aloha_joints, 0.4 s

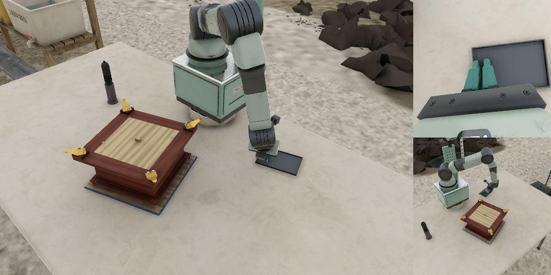R joints -55 64 11 105 20 41 23, 77 325 781, -54 -21 -82, -36 93 0, 10. Camera 862 762 1583, -56 -52 -64, -68 73 0
[-0.964, 1.113, 0.188, 1.832, 0.344, 0.711, 0.402, 0.11]

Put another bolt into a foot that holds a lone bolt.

[-0.964, 1.115, 0.188, 1.832, 0.344, 0.707, 0.402, 0.00]
